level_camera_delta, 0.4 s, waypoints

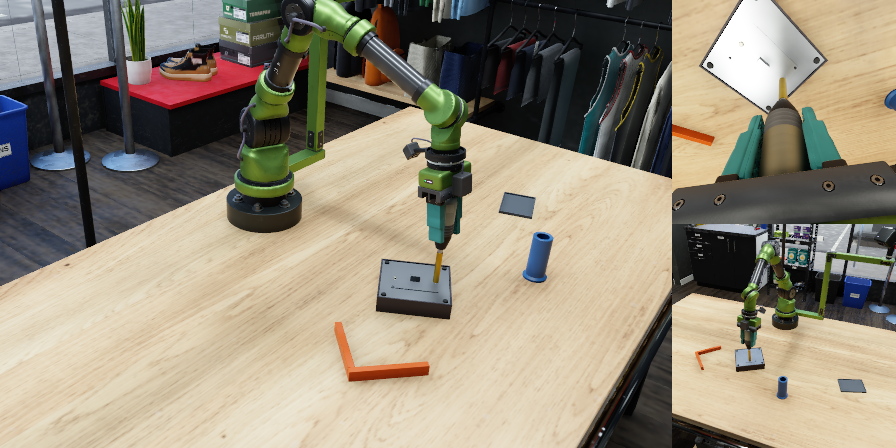R 225 584 1072, 10 99 -10, 69 0 72, 38. Camera 732, 2 48 88, 100 -5 0

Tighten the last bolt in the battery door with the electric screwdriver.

R500505500500499500462
